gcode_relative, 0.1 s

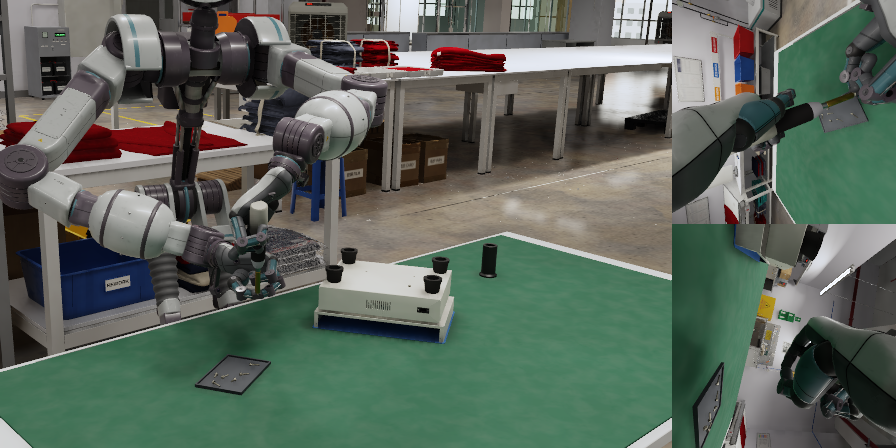R 818 -151 126, 91 -36 -22, 41 88 25, 0, tips 24 50 133, 28 65 135, 9 54 85. L 927 -179 242, 67 -5 -74, 30 93 20, 0, tips 84 -118 98, 31 -55 103, 7 -54 92. Base. Camera 2296 -790 715, -84 47 -26, 48 88 3

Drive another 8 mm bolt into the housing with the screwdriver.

T1 G91 G1 X0.0 Y0.0 Z0.0 A0.0 B0.0 C0.0 S0.6
T2 G91 G1 X-3.0 Y2.5 Z1.5 A-0.1 B-0.9 C1.5 S0.0
